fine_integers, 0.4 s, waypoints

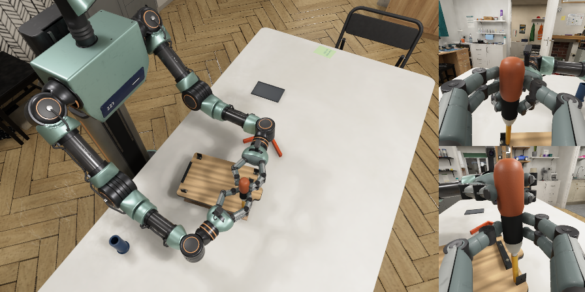R 654 -84 202, 19 98 -2, 98 -19 3, 22, tips 0 -19 144, 12 20 147, -12 20 146. L 653 -69 248, 16 -99 4, -99 -16 -2, 27, tips 0 22 145, 12 -22 145, -12 -22 146. Base. Camera 831 -444 1088, -32 46 -83, 86 51 -5
65429,-8403,20151,-13581,-11503,-13615,2244,0,-1938,14414,1152,2002,14651,-1152,2030,14613,65309,-6926,24843,12875,-11199,13570,2741,0,2205,14455,1152,-2245,14547,-1152,-2246,14551,0,0,0

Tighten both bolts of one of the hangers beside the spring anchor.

65429,-8403,20551,-13456,-11480,-13538,817,0,910,12987,1152,-859,13363,-1151,-730,13347,65309,-6926,25243,12920,-11177,13565,1356,0,-976,12846,1152,110,13693,-1151,118,13700,-2,90,5
